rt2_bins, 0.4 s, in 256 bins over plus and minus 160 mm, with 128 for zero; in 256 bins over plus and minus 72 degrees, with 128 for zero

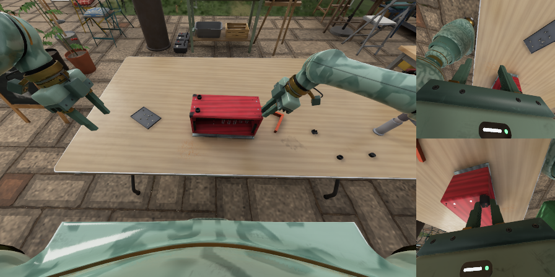R 526 -225 190, 13 37 -92, -99 9 -11, 21. L 417 328 273, -9 -22 -97, 100 -6 -8, 60. Base. Head 0 57. Camera 141 0 588, 54 0 -84, 0 -100 0

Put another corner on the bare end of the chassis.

0 127 129 121 126 130 127 210 128 128 128 128 128 128 117 128 128 128 128 128
